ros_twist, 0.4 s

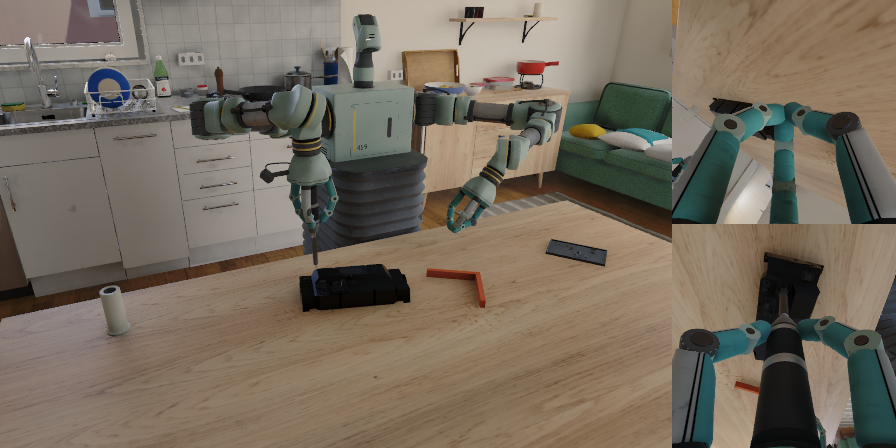R 489 -360 212, -1 6 -100, -83 56 4, 23, tips 0 -20 145, 18 10 146, -15 8 145. L 435 68 87, -3 -62 -78, 13 77 -62, 0, tips 0 7 146, 4 -3 146, -5 -3 146. Base. Camera 1375 -708 625, -83 38 -41, 42 91 -1

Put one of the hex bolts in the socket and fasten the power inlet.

right_twist: {linear: {x: 0.001, y: 0.001, z: -0.057}, angular: {x: 0.00, y: 0.00, z: -0.14}}
right_gripper: {position: 0.008}
right_thumb: {thumb_x: 0.000, thumb_y: 0.000, thumb_z: 0.000}
right_index: {index_x: 0.000, index_y: 0.000, index_z: 0.000}
right_middle: {middle_x: 0.000, middle_y: 0.000, middle_z: 0.000}
left_twist: {linear: {x: 0.041, y: -0.195, z: 0.068}, angular: {x: -0.47, y: -0.49, z: -0.72}}
left_gripper: {position: 0.022}
left_thumb: {thumb_x: 0.000, thumb_y: 0.040, thumb_z: 0.010}
left_index: {index_x: 0.043, index_y: -0.024, index_z: 0.014}
left_middle: {middle_x: -0.042, middle_y: -0.024, middle_z: 0.014}
cmd_vel: {linear: {x: 0.000, y: 0.000}, angular: {z: 0.000}}
